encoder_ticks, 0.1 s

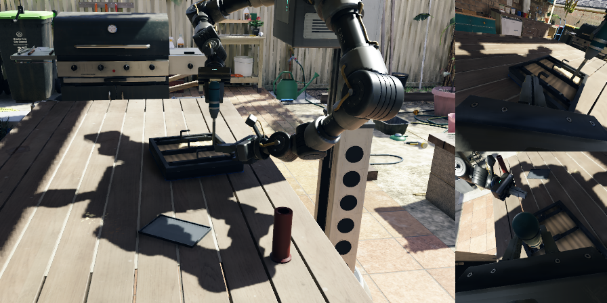R joints 70 29 -110 124 -18 -23 -112, 351 24 209, 3 77 -64, 100 -4 0, 36. L joints -12 55 -61 110 33 10 -150, 343 244 112, 80 -57 -21, -58 -81 0, 2. Torso joints 852. Base. Camera 407 1458 543, -7 -94 -34, -100 7 2
2844,2384,794,3458,1848,1784,769,36,1909,2671,1358,3297,2428,2162,337,2,852,0,0,2048

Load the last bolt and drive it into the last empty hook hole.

2855,2384,798,3469,1839,1781,785,26,1909,2671,1358,3298,2428,2161,337,4,852,0,0,2048
